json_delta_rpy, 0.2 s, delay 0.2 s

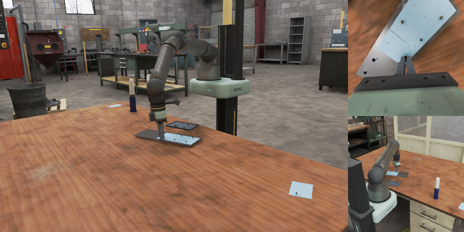R 628 312 784, -7 3 -100, 41 91 -1, 5. Base. Camera 1322 1353 1209, -57 -78 -26, -80 60 -3

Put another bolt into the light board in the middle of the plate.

{"arm": {"position": {"x": -0.8, "y": 1.0, "z": -0.1}, "rotation": {"roll": 0.0, "pitch": 0.1, "yaw": 10.7}}}
